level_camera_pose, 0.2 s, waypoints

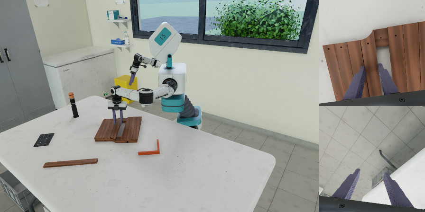R -300 731 2040, -34 94 5, -13 0 -99, 66. L -343 832 1465, -7 100 1, 100 7 -2, 35. Base. Camera 875, -2 44 90, 100 4 0
R425683760466594505487500401066 L414708616493600501600507498035 B500500500

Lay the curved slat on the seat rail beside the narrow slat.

L414708616492600501600508498020
